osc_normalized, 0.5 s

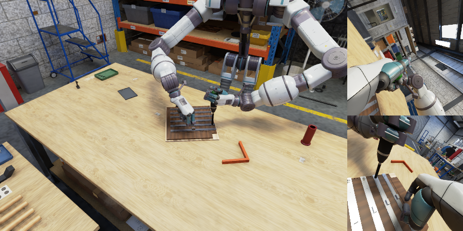R 715 -95 60, 0 1 -100, 45 89 1, 1, tips 24 43 133, 27 73 135, 9 54 93. L 590 -47 224, -8 -98 20, -99 6 -8, 0, tips 85 -117 98, 31 -60 103, 7 -52 92. Base. Camera 1591 313 844, -70 -39 -60, -47 88 -3

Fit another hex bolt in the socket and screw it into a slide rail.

[0.000, 0.000, 0.000, 0.000, 0.000, 0.000, 0.99, 0.000, 0.000, 0.000, 0.000, 0.000, 0.000, 0.000, 0.000, 0.000, 0.003, 0.019, 0.040, 0.000, 0.000, 0.000, 1.00, 0.000, 0.000, 0.000, 0.000, 0.000, 0.000, 0.000, 0.000, 0.000, 0.000, 0.000, 0.000]
